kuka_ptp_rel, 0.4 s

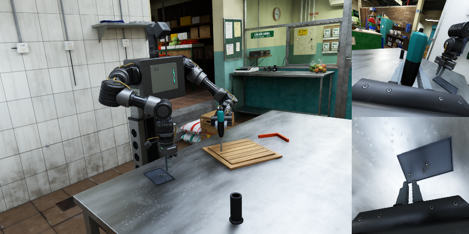R joints 85 45 -106 92 -71 -4 65, 521 -360 56, 0 1 -100, -95 32 0, 10. L joints 44 26 -74 99 8 -10 -132, 586 -46 188, 57 -82 -1, -82 -57 0, 32. Torso joints 730. Base. Camera 1369 -1083 588, -71 66 -25, 69 72 -7

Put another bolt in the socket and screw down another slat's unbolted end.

R: PTP_REL {A1 -1.06, A2 -0.28, A3 -0.06, A4 -0.81, A5 0.86, A6 -0.51, A7 -0.55}
L: PTP_REL {A1 -0.14, A2 -0.08, A3 -0.05, A4 -0.21, A5 0.11, A6 0.20, A7 -0.15}
L: GRIP(0.4)
